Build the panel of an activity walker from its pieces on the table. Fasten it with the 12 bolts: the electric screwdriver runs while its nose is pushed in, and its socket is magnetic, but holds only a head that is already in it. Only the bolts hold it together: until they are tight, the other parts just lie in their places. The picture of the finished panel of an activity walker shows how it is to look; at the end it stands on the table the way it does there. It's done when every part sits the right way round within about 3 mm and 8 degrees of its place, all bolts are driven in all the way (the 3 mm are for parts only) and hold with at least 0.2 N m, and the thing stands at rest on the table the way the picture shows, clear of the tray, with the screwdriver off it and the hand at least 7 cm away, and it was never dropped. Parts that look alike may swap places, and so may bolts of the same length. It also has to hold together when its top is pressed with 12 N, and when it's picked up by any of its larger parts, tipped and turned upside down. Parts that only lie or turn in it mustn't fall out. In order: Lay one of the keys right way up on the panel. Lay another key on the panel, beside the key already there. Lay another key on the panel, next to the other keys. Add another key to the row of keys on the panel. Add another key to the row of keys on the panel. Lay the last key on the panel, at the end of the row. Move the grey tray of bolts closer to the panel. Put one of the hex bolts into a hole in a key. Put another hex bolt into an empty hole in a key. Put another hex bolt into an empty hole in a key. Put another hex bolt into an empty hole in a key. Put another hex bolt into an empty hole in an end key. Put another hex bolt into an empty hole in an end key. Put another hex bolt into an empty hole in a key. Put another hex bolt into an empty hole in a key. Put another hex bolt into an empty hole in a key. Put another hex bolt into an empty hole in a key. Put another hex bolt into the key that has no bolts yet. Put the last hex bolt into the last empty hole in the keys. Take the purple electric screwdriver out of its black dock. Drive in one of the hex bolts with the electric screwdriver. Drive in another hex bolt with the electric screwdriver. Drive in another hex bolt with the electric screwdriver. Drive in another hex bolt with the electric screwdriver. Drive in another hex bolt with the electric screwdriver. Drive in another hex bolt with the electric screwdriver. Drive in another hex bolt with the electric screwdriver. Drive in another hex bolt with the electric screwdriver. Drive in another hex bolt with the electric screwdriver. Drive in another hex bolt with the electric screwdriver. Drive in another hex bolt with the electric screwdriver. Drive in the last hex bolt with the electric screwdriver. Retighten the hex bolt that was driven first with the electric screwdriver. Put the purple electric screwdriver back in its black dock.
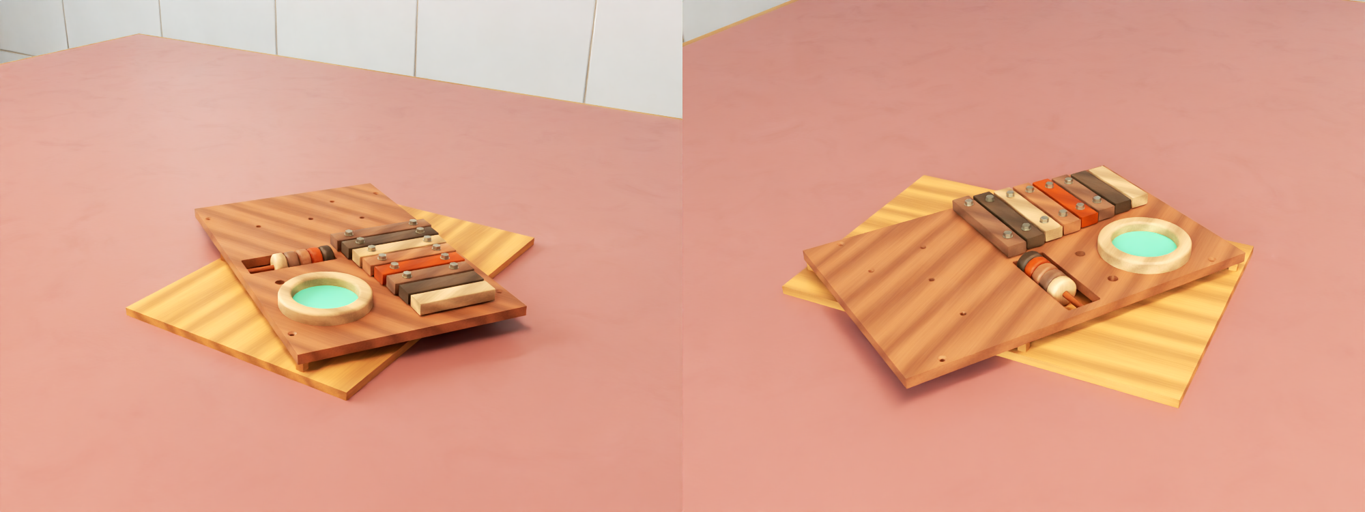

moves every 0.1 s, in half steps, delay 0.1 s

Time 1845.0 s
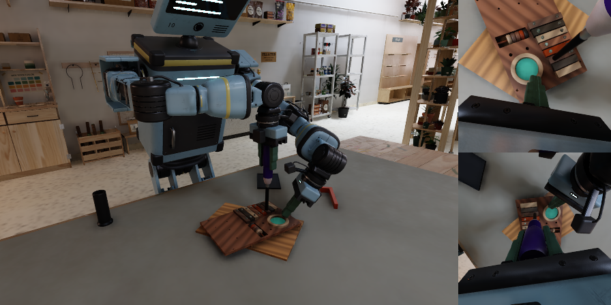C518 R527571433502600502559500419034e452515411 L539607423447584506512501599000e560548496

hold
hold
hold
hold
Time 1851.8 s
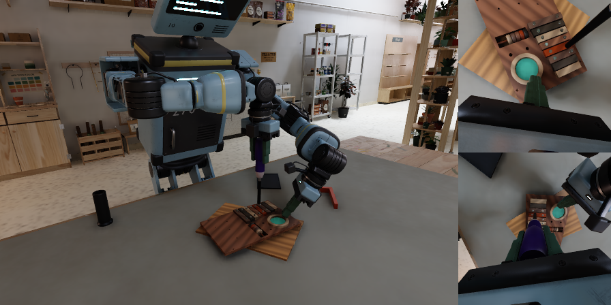C518 R522568438501600502571501430034e449513409 L539607423447584506512501599000e560548496

hold
hold
hold
hold
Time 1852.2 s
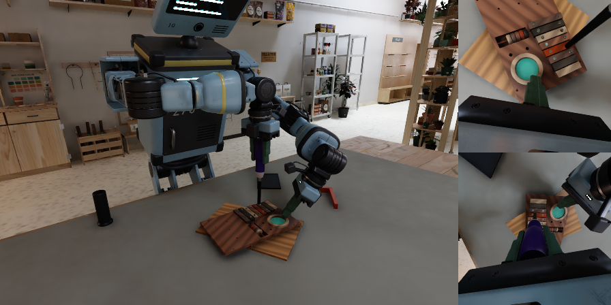C518 R522568438501600502571501430034e449513409 L539607423447584506512501599000e560548496

hold
hold
hold
hold
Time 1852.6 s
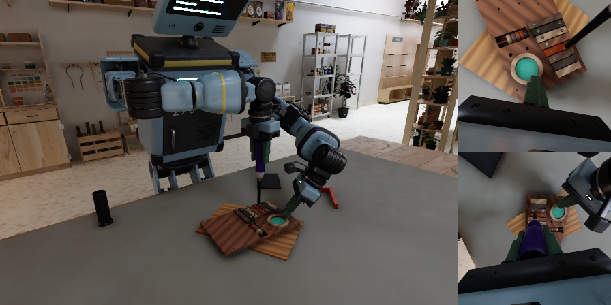C518 R522568438501600502571501430034e449513409 L539607423447584506512501599000e560548496

hold
hold
hold
hold
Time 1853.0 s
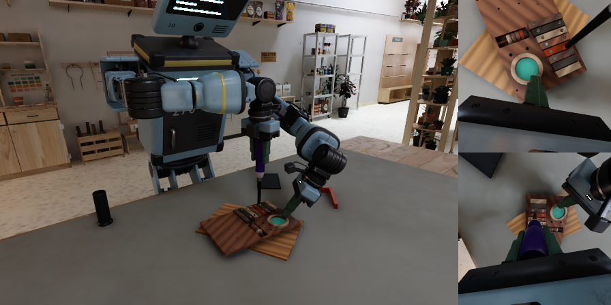C518 R522568438501600502571501430034e449513409 L539607423447584506512501599000e560548496

hold
hold
hold
hold
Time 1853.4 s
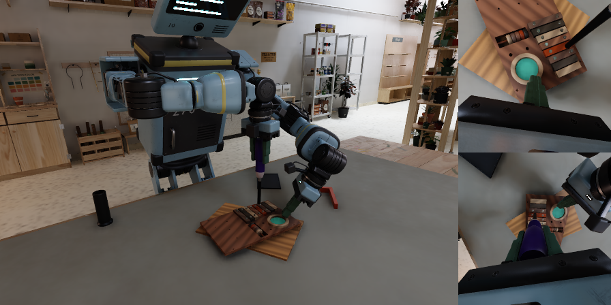C518 R522568438501600502571501430034e449513409 L539607423447584506512501599000e560548496

hold
hold
hold
hold
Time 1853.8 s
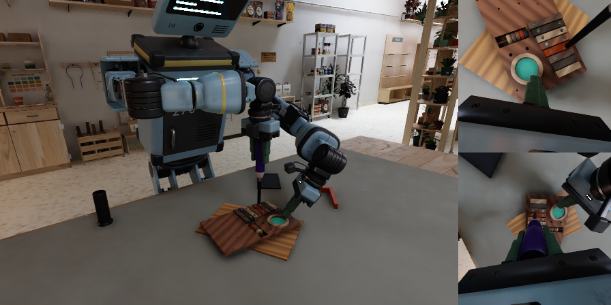C518 R522568438501600502571501430034e449513409 L539607423447584506512501599000e560548496

hold
hold
hold
hold
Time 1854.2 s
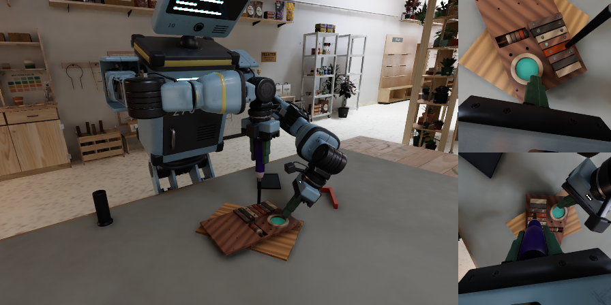C518 R522568438501600502571501430034e449513409 L539607423447584506512501599000e560548496

hold
hold
hold
hold
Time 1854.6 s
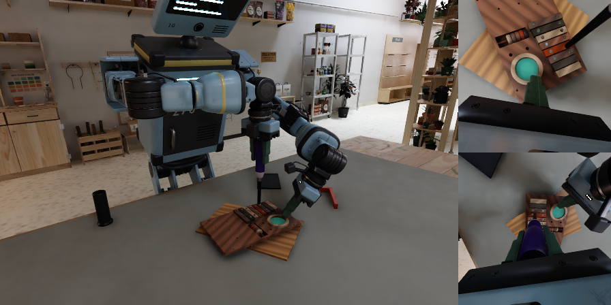C518 R522568438501600502571501430034e449513409 L539607423447584506512501599000e560548496

hold
hold
hold
hold
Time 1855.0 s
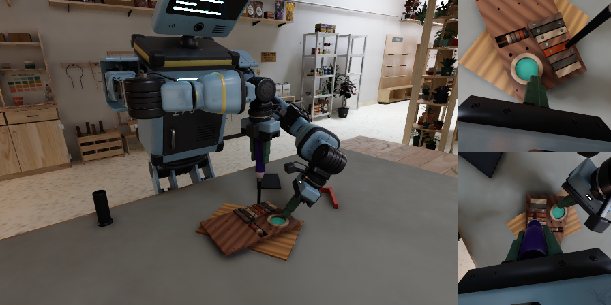C518 R522568438501600502571501430034e449513409 L539607423447584506512501599000e560548496

hold
hold
hold
hold
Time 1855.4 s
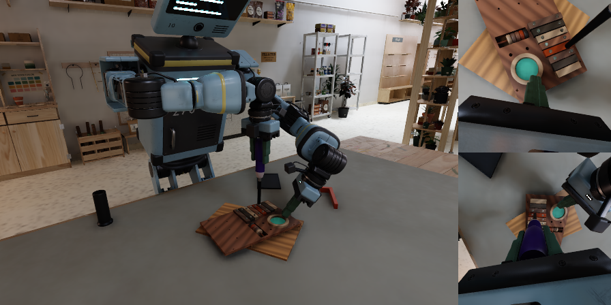C518 R522568438501600502571501430034e449513409 L539607423447584506512501599000e560548496

hold
hold
hold
hold
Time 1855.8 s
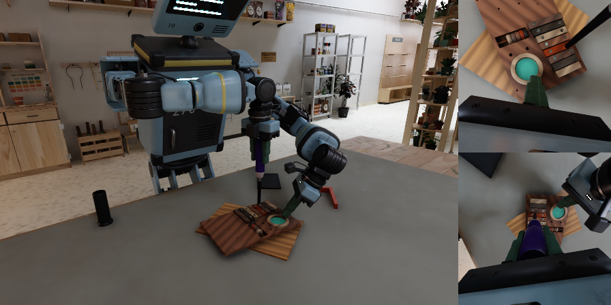C518 R522568438501600502571501430034e449513409 L539607423447584506512501599000e560548496

hold
hold
hold
hold
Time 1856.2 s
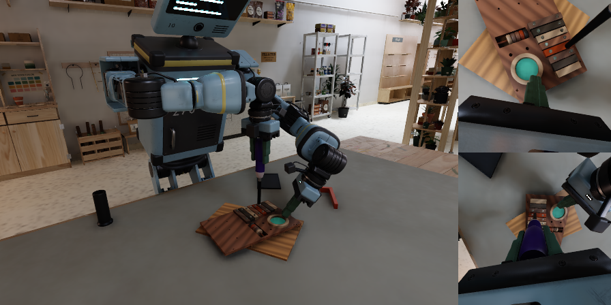C518 R522568438501600502571501430034e449513409 L539607423447584506512501599000e560548496

hold
hold
R502500503
R505500506
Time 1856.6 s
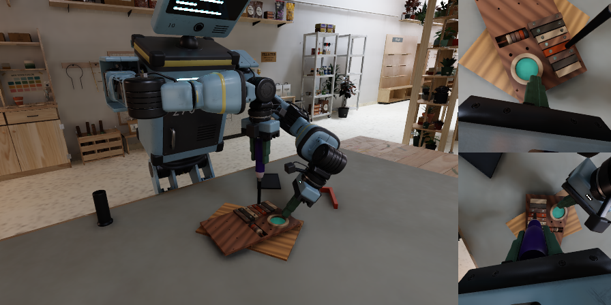C518 R522568438501600502571501430034e449513409 L539607423447584506512501599000e560548496

R506500511
R507502512
R506502511
R504502505
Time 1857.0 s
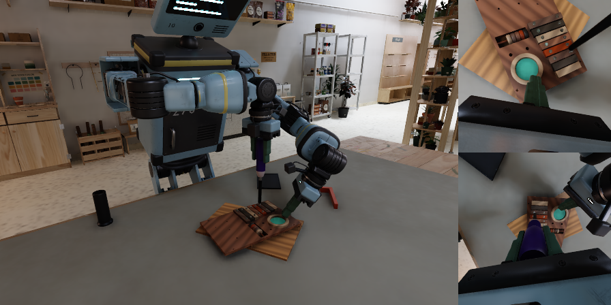C518 R523568441501600502571501430034e451513410 L539607423447584506512501599000e560548496

R501502502
R500504500
hold
hold
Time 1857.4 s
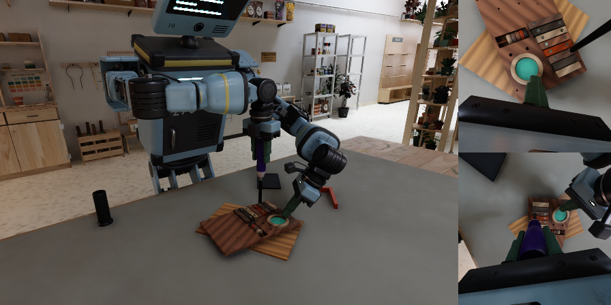C518 R523569442501600502571501430034e451514410 L539607423447584506512501599000e560548496

R502500499
hold
hold
hold
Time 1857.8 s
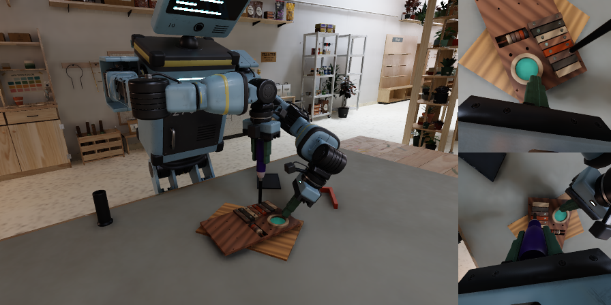C518 R523569442501600502571501430034e451514410 L539607423447584506512501599000e560548496

hold
hold
hold
hold
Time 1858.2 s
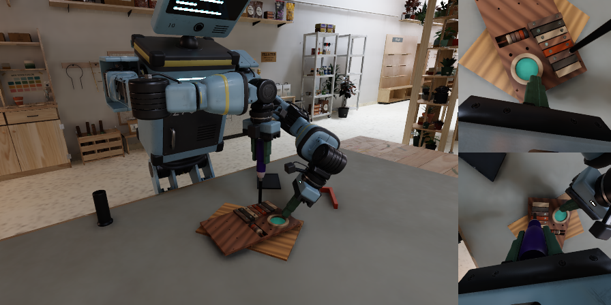C518 R523569442501600502571501430034e451514410 L539607423447584506512501599000e560548496

hold
hold
hold
hold
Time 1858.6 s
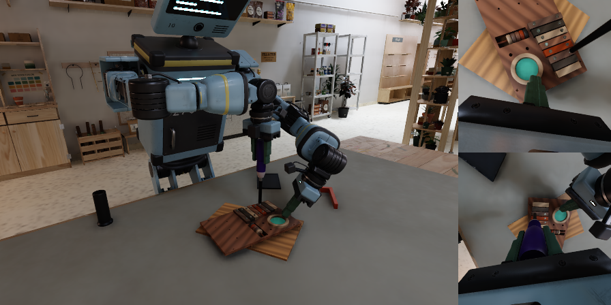C518 R523569442501600502571501430034e451514410 L539607423447584506512501599000e560548496

hold
hold
hold
hold
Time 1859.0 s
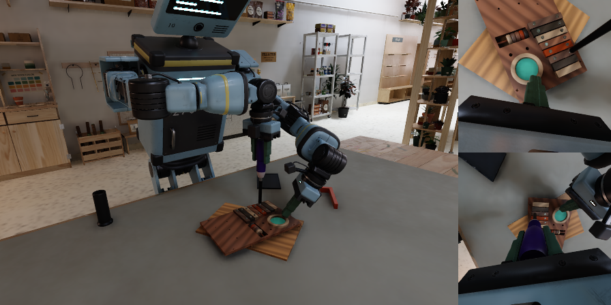C518 R523569442501600502571501430034e451514410 L539607423447584506512501599000e560548496

hold
hold
hold
hold
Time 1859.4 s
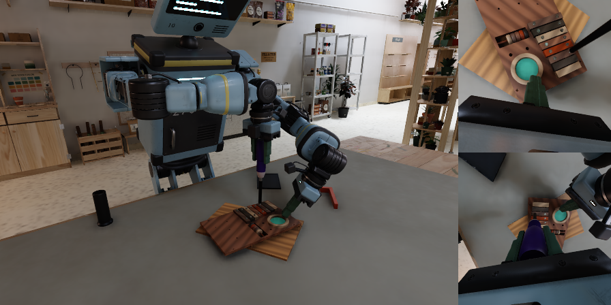C518 R523569442501600502571501430034e451514410 L539607423447584506512501599000e560548496

hold
hold
hold
hold
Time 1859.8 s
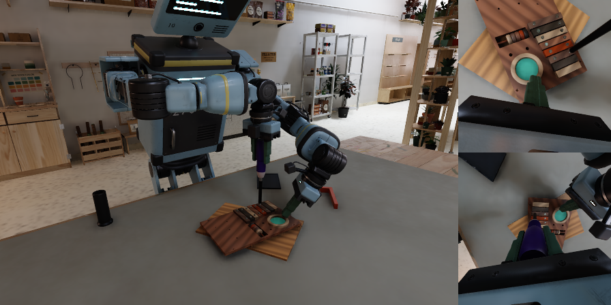C518 R523569442501600502571501430034e451514410 L539607423447584506512501599000e560548496

hold
hold
hold
hold
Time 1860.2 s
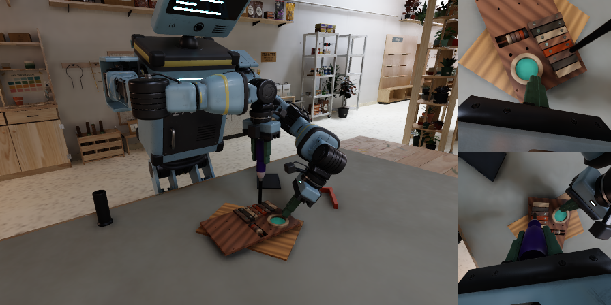C518 R523569442501600502571501430034e451514410 L539607423447584506512501599000e560548496

hold
hold
hold
hold
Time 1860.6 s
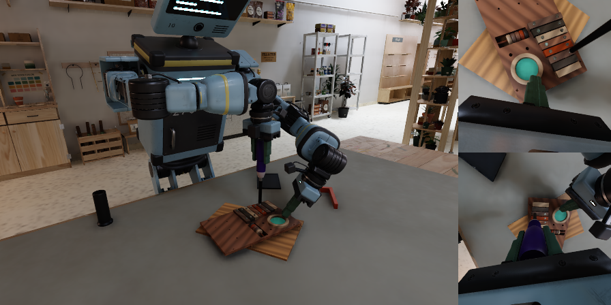C518 R523569442501600502571501430034e451514410 L539607423447584506512501599000e560548496

hold
hold
hold
hold
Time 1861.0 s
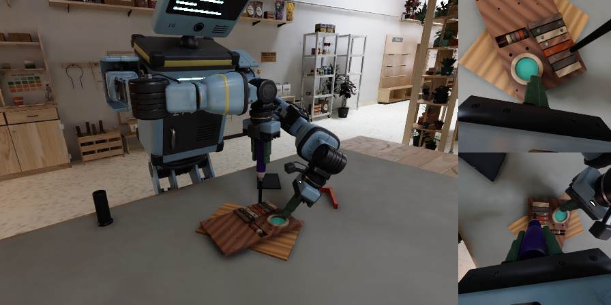C518 R523569442501600502571501430034e451514410 L539607423447584506512501599000e560548496

hold
hold
hold
hold
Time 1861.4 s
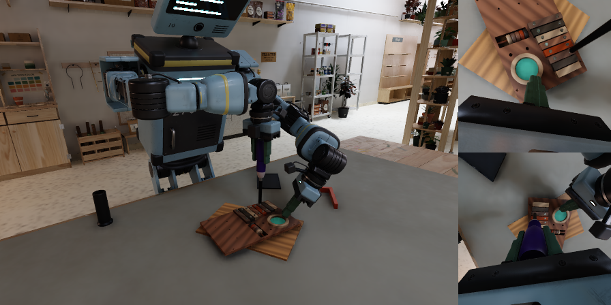C518 R523569442501600502571501430034e451514410 L539607423447584506512501599000e560548496

hold
hold
R502500499
hold
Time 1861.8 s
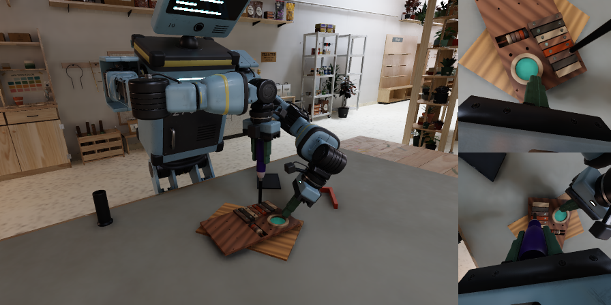C518 R523569442501600502571501430034e451514410 L539607423447584506512501599000e560548496

R500500500
R500502500
hold
hold
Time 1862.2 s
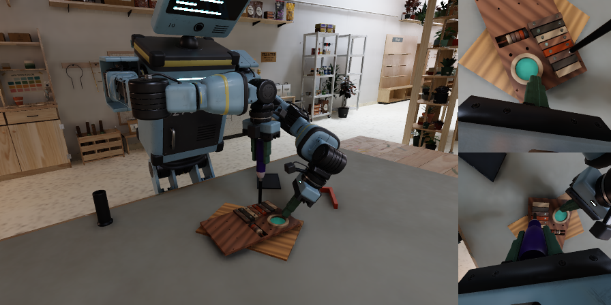C518 R523570442501600502571501430034e451514410 L539607423447584506512501599000e560548496

hold
hold
hold
hold
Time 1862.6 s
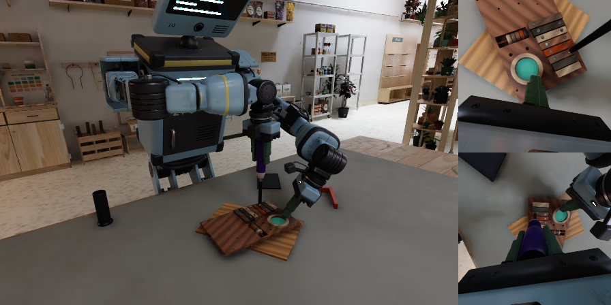C518 R523570442501600502571501430034e451514410 L539607423447584506512501599000e560548496

hold
hold
hold
hold
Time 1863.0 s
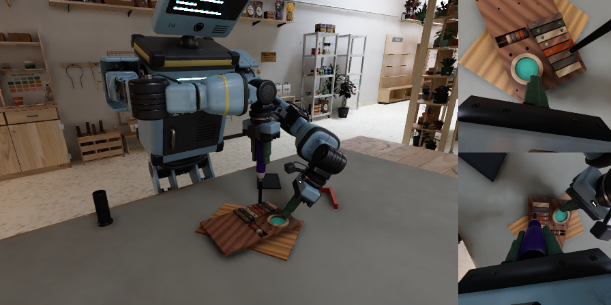C518 R523570442501600502571501430034e451514410 L539607423447584506512501599000e560548496

hold
hold
hold
hold
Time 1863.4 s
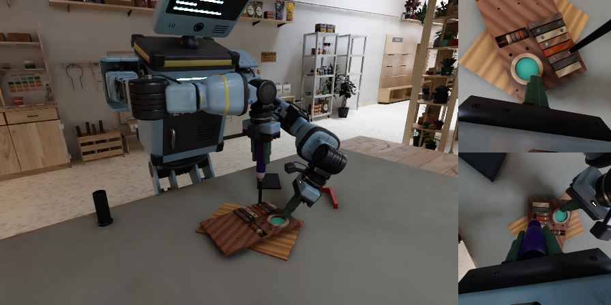C518 R523570442501600502571501430034e451514410 L539607423447584506512501599000e560548496

hold
hold
hold
hold
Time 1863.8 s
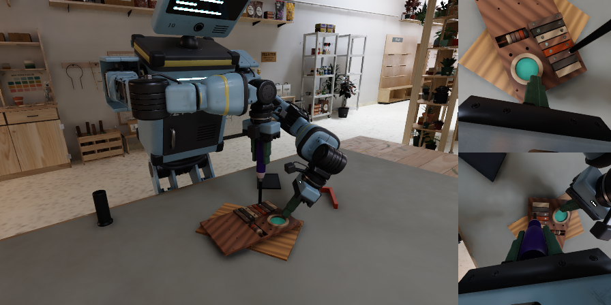C518 R523570442501600502571501430034e451514410 L539607423447584506512501599000e560548496

hold
hold
hold
hold
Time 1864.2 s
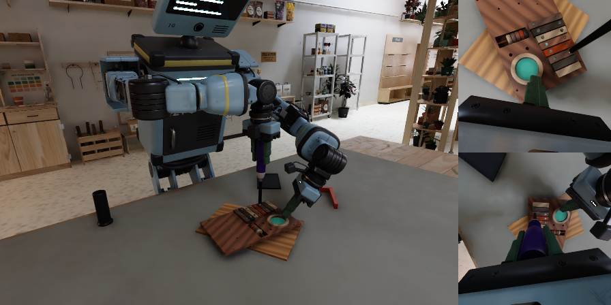C518 R523570442501600502571501430034e451514410 L539607423447584506512501599000e560548496

hold
hold
hold
hold
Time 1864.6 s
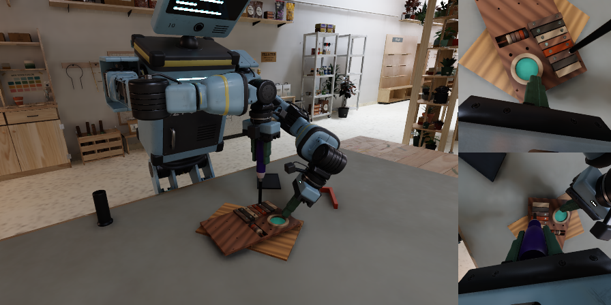C518 R523570442501600502571501430034e451514410 L539607423447584506512501599000e560548496

hold
hold
hold
hold
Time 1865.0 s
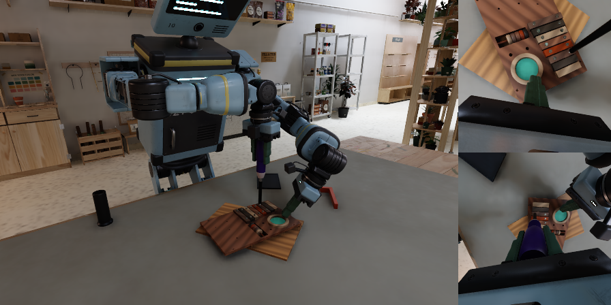C518 R523570442501600502571501430034e451514410 L539607423447584506512501599000e560548496

hold
hold
hold
hold
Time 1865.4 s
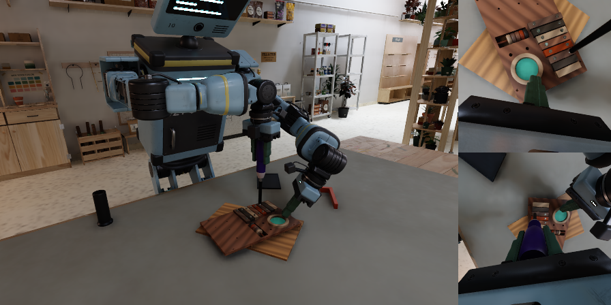C518 R523570442501600502571501430034e451514410 L539607423447584506512501599000e560548496

hold
hold
hold
hold
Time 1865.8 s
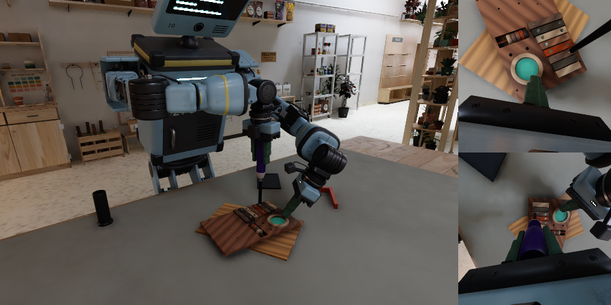C518 R523570442501600502571501430034e451514410 L539607423447584506512501599000e560548496

hold
hold
hold
hold
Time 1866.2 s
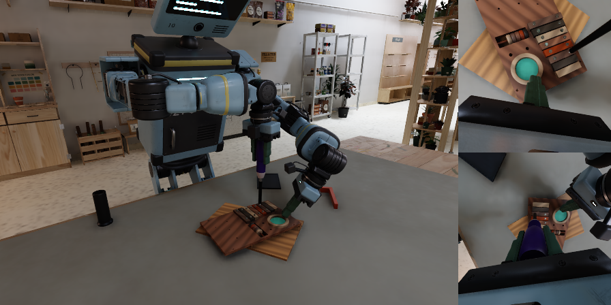C518 R523570442501600502571501430034e451514410 L539607423447584506512501599000e560548496

hold
hold
hold
hold
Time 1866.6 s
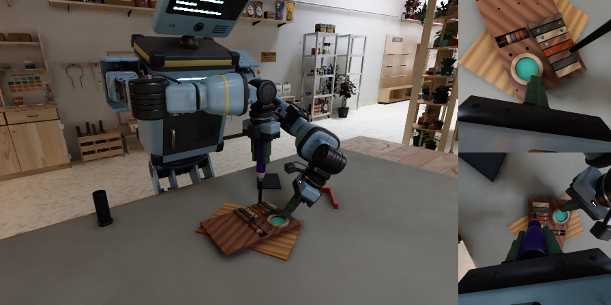C518 R523570442501600502571501430034e451514410 L539607423447584506512501599000e560548496

R502500499
hold
R502502499
R502506499
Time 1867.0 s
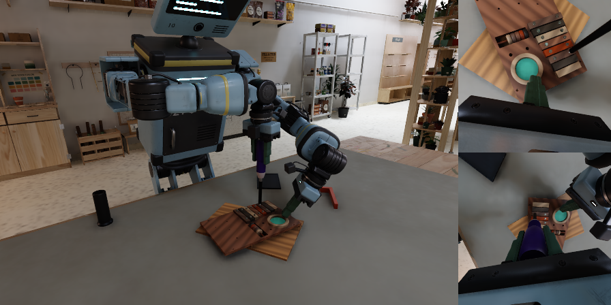C518 R523570442501600502571501430034e451514411 L539607423447584506512501599000e560548496

R500508500
R500510500
R500510497
R500508497502500499500
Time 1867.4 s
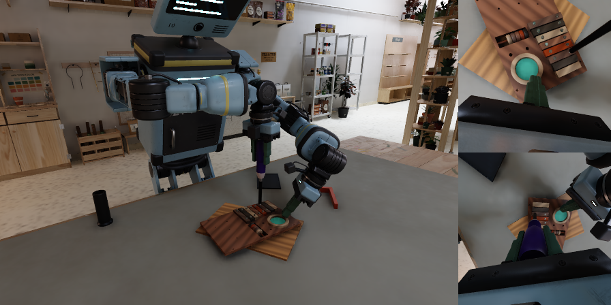C518 R523570442501600502571501430034e451514411 L539607423447584506512501599000e560548496

hold
R502508499
hold
hold
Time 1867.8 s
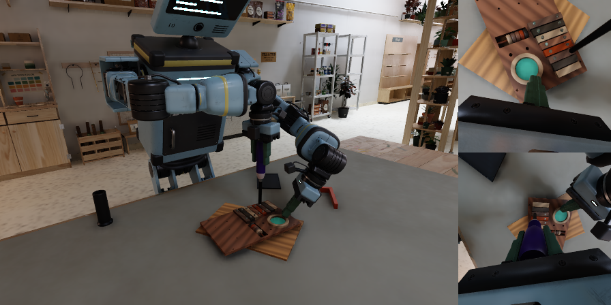C518 R523570442501600502571501430034e451514410 L539607423447585506512501599000e560548496

hold
hold
hold
hold
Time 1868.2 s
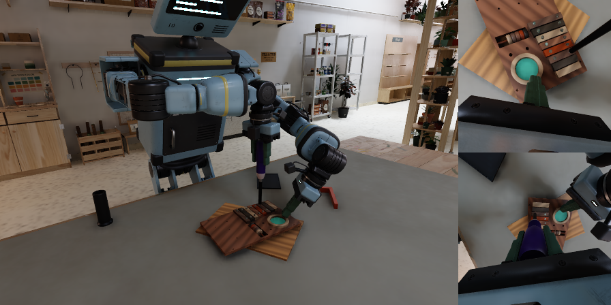C518 R523570442501600502571501430034e451514410 L539607423447585506512501599000e560548496

R502508499
hold
R502508499
hold
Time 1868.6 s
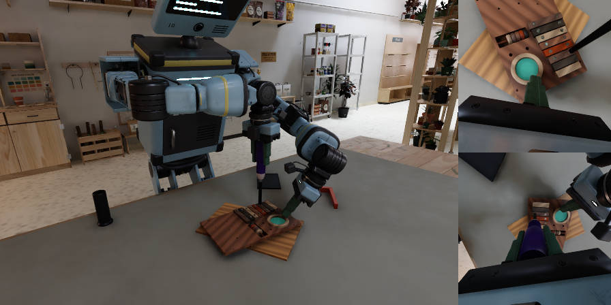C518 R523571442501600502571501430034e451514410 L539607423447585506512501599000e560548496

R502508499
hold
R502508499
hold
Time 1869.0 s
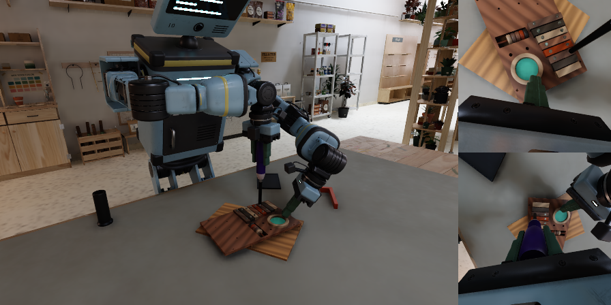C518 R523571442501600502571501430034e451515410 L539607423447585506512501599000e560548496

R502508499
hold
hold
R502508499
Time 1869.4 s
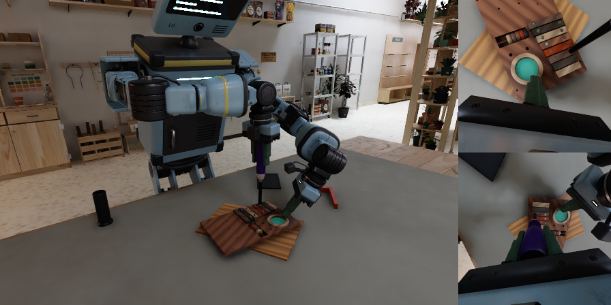C518 R523571442501600502571501430034e451515410 L539607423447585506512501599000e560548496

hold
hold
R502508499
hold
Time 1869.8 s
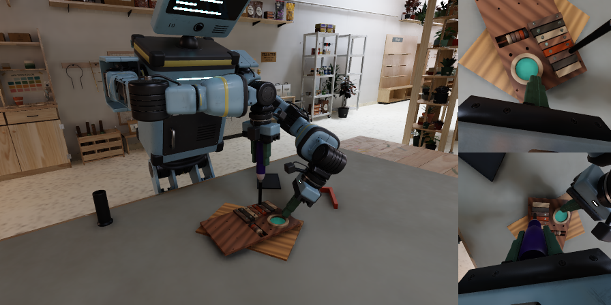C518 R523571442501600502571501430034e451515410 L539607423447585506512501599000e560548496

hold
R502508499
hold
hold
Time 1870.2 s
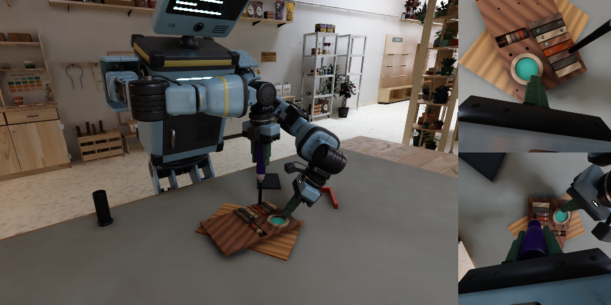C518 R523571442501600502571501430034e451515410 L539607423447585506512501599000e560548496

R502508499
hold
R502508499
hold
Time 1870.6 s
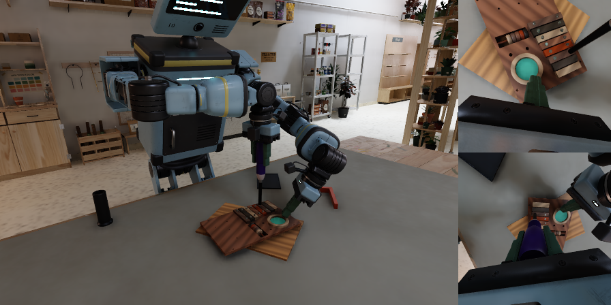C518 R523571442501600502571501430034e451515410 L539607423447585506512501599000e560548496

R502508499
hold
R502508499
hold
